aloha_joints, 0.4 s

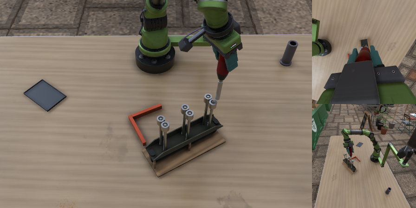R joints -13 26 7 52 -114 -133 133, 398 201 370, -18 29 -94, 86 51 0, 38. Camera 1025 34 956, -63 -2 -78, -1 100 -2
[-0.234, 0.452, 0.124, 0.911, -1.982, -2.326, 2.320, 0.41]

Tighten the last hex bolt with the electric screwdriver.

[-0.229, 0.453, 0.123, 0.910, -1.978, -2.331, 2.318, 0.31]
